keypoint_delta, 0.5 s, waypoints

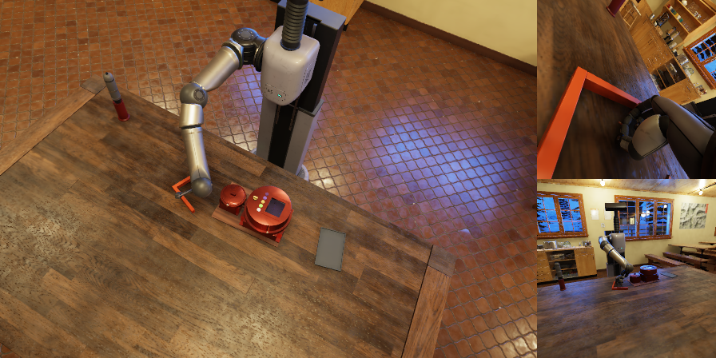R -148 1172 664, 0 100 4, -14 -4 99, 0, tips 15 34 89, 16 45 90, 6 38 55, -9 35 49. Base. Camera 1168, 9 85 52, 100 -10 0

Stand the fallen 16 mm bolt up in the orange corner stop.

R500488500499501500499501500t500502499i500498499m500500500r500500500 B500500500
